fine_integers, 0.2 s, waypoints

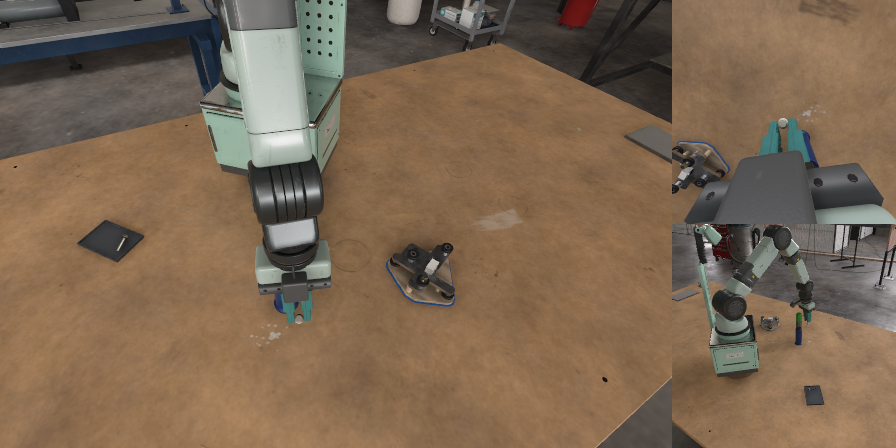R 429 208 128, 13 6 -99, 40 -92 0, 13. Camera 656 318 605, -65 -16 -75, -27 96 3
42858,20795,12814,-30367,-6388,-2169,1336

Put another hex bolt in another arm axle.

40055,25272,12595,-29713,-7341,-3581,0
